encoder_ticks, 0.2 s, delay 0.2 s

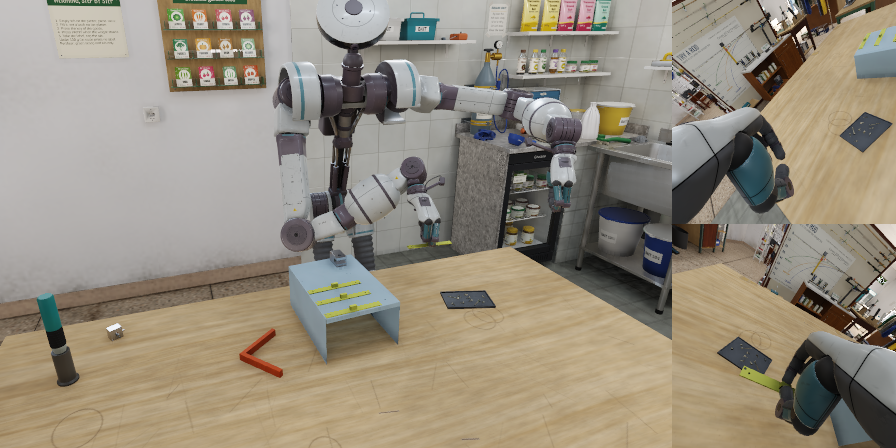R joints 37 9 -65 124 -18 -115 69, 451 118 139, 6 0 -100, 97 -23 6, 0, tips 24 46 132, 27 70 135, 9 56 79. L joints 51 82 -41 110 86 -50 -6, 615 451 275, 0 0 -100, -87 50 0, 1, tips 24 -43 133, 27 -74 135, 9 -54 92. Torso joints 530. Base. Camera 1628 -609 752, -88 31 -37, 33 94 -1
2468,2148,1311,3457,1842,742,2838,0,24,46,132,27,70,135,9,56,79,2625,2978,1582,3297,3022,1474,1977,1,24,-43,133,27,-74,135,9,-54,92,530,0,0,2048

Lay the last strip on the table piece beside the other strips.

2469,2214,1365,3528,1887,742,2793,0,25,52,129,28,64,132,9,56,79,2625,2977,1582,3297,3021,1473,1977,1,24,-43,133,26,-74,135,9,-55,93,530,0,0,2048
